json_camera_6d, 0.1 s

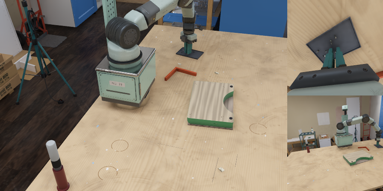R 274 -274 2010, 5 81 58, 62 43 -65, 11. Camera 1749, -5 -81 -58
{"arm": {"position": [0.274, -0.274, 2.010], "rotation": [0.781, -0.393, 0.485, 0.623, 0.433, -0.652], "gripper": 0.011}}

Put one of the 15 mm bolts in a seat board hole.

{"arm": {"position": [0.276, -0.270, 2.014], "rotation": [0.781, -0.395, 0.484, 0.622, 0.433, -0.652], "gripper": 0.011}}
